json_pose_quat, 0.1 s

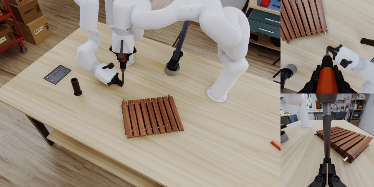R 328 -230 74, 0 96 -29, 100 0 0, 2. L 327 -208 277, 0 1 -100, 40 -92 -1, 31. Camera 958 134 887, -59 -21 -78, -42 90 8
{"right": {"position": [0.328, -0.230, 0.074], "rotation": [0.423, -0.568, -0.566, -0.422], "gripper": 0.002}, "left": {"position": [0.327, -0.208, 0.277], "rotation": [0.003, -0.979, -0.205, 0.000], "gripper": 0.031}}

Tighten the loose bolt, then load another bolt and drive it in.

{"right": {"position": [0.328, -0.230, 0.076], "rotation": [0.425, -0.566, -0.565, -0.424], "gripper": 0.000}, "left": {"position": [0.328, -0.207, 0.277], "rotation": [0.004, -0.979, -0.205, 0.001], "gripper": 0.000}}
